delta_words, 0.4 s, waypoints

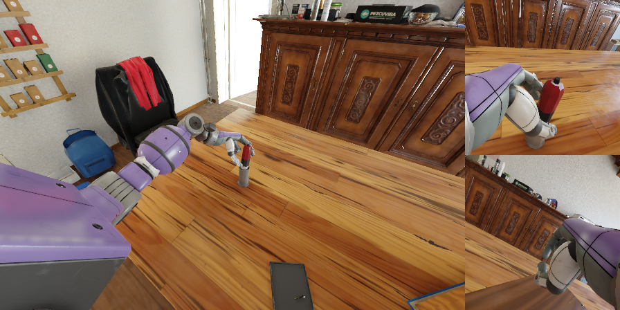R 548 262 81, 19 85 49, 50 -51 70, 1, tips 18 35 107, 18 59 108, 6 43 74, -10 40 66. L 45 436 498, 55 74 -39, -58 0 -81, 56, tips 15 -11 124, 24 -82 125, 6 -82 125, -10 -40 66. Base. Head 35 40. Camera 565, 0 65 76, 100 0 0

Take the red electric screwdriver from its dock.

R right 0 open 1t500501499i501500500m500500500r500500500 L right 18 down 2 near 14 tipaway 0 close 1t500500500i500499500m500500500r500500500 B500500500 E500500
